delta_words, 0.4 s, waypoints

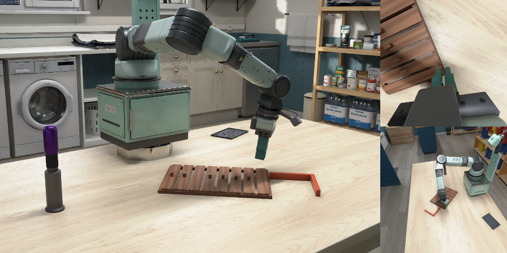R 223 425 1383, -13 99 5, 30 -1 95, 11. Camera 1243, 0 24 97, 100 -1 0

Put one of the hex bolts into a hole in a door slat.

R right 16 up 2 away 159 tipaway 5 cw 15 tipleft 11 close 1
